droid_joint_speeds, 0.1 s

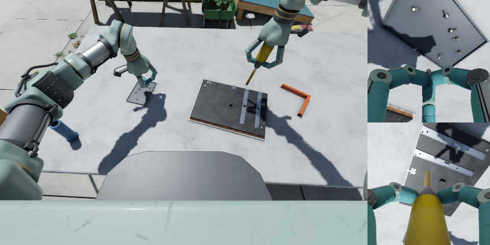R joints 106 37 -112 74 -100 97 29, 589 -278 964, -2 6 -100, -90 44 5, 28, tips 0 -24 132, 18 10 132, -19 10 132. L joints 69 25 -68 67 -139 100 61, 632 163 821, 10 -17 -98, 57 82 -9, 0, tips 0 8 132, 6 -4 133, -6 -4 132. Torso joints 336. Base. Head 0 59. Camera 96 -1 1355, 52 0 -86, 0 -100 0

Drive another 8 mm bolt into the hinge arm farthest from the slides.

[0.05, -0.21, 0.15, 0.29, 0.12, -0.03, -0.78, 0.91, 0.000, 0.000, 0.000, 0.000, 0.000, 0.000, 0.000, 0.000, 0.000, -0.12, 0.26, 0.06, 0.47, 0.46, -0.39, -1.30, 1.00, 0.000, 0.000, 0.000, -0.009, -0.009, -0.009, 0.000, 0.000, 0.000, 0.000, 0.000, 0.000, 0.00, 0.00, 0.00]
